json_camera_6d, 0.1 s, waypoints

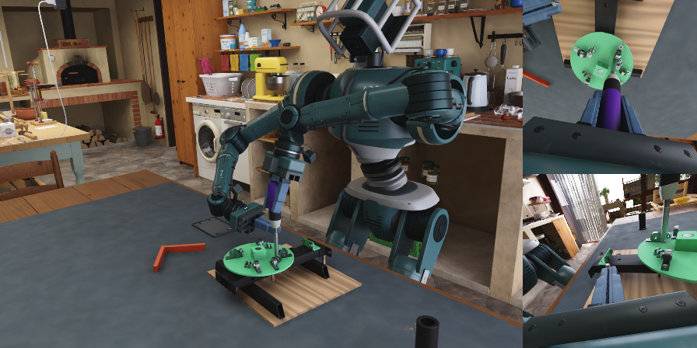R 38 154 1226, 80 30 -51, -58 25 -77, 2. L 26 74 1038, -26 96 10, 48 22 -85, 29. Base. Camera 584, -5 -96 -28
{"right": {"position": [0.038, 0.154, 1.226], "rotation": [0.106, -0.920, -0.378, -0.584, 0.250, -0.772], "gripper": 0.002}, "left": {"position": [0.026, 0.074, 1.038], "rotation": [0.838, 0.173, 0.518, 0.481, 0.216, -0.850], "gripper": 0.029}, "base": [0.000, 0.000, 0.000]}

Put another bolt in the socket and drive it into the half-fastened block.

{"right": {"position": [0.039, 0.153, 1.226], "rotation": [0.114, -0.918, -0.379, -0.585, 0.247, -0.773], "gripper": 0.000}, "left": {"position": [0.026, 0.059, 1.034], "rotation": [0.833, 0.169, 0.527, 0.488, 0.224, -0.844], "gripper": 0.000}, "base": [0.000, 0.000, 0.000]}
